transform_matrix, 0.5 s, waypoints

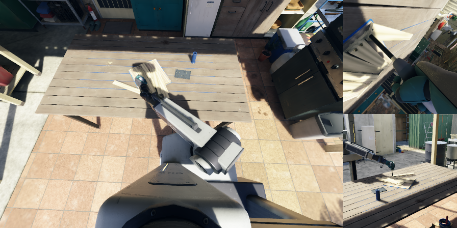R 599 404 149, 95 -23 -19, 18 95 -24, 0, tips 36 65 101, 19 31 74, 6 28 74, -8 26 68, -21 27 67. Base. Camera 7 173 884, 36 1 -93, 3 -100 0
matrix: -0.233 0.185 0.955 0.599 -0.194 0.953 -0.232 0.404 -0.953 -0.239 -0.186 0.149; gripper: 0.000; thumb: 0.036 0.065 0.101; index: 0.019 0.031 0.074; middle: 0.006 0.028 0.074; ring: -0.008 0.026 0.068; little: -0.021 0.027 0.067
base: 0.000 0.000 0.000

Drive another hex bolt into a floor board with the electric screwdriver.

matrix: -0.219 0.188 0.957 0.605 -0.188 0.955 -0.231 0.398 -0.957 -0.231 -0.173 0.146; thumb: 0.034 0.069 0.100; index: 0.020 0.030 0.070; middle: 0.006 0.029 0.074; ring: -0.008 0.028 0.052; little: -0.016 0.029 0.052
base: 0.000 0.000 0.001
